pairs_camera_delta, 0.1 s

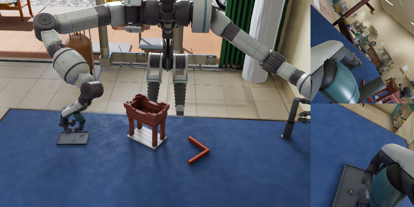R -408 138 1601, 2 89 45, -99 -5 16, 2, tips 24 42 133, 27 75 136, 9 54 93. L 694 22 1521, -97 -13 22, 26 -55 80, 119, tips 22 14 152, 29 -125 155, 6 -130 154. Base. Camera 1803, 0 -83 -55

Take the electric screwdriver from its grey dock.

R: position x=+0 y=+0 z=+0 thumb thumb_x=+0 thumb_y=+1 thumb_z=+0 index index_x=+0 index_y=+0 index_z=+0 middle middle_x=+0 middle_y=+0 middle_z=-1 | L: position x=+0 y=+0 z=+0 thumb thumb_x=+1 thumb_y=+0 thumb_z=+0 index index_x=+0 index_y=-5 index_z=-2 middle middle_x=+0 middle_y=+0 middle_z=+0 | base forward=+0 left=+0 turn_left=+0.0
